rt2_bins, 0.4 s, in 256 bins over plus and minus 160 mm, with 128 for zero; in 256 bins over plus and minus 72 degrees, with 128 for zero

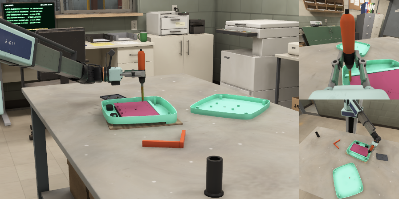R 765 440 152, 93 -36 1, -36 -93 4, 29. Base. Camera 56 -1239 473, 40 89 -23, 91 -41 -1

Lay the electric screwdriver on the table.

0 128 128 128 128 128 128 255 128 128 128
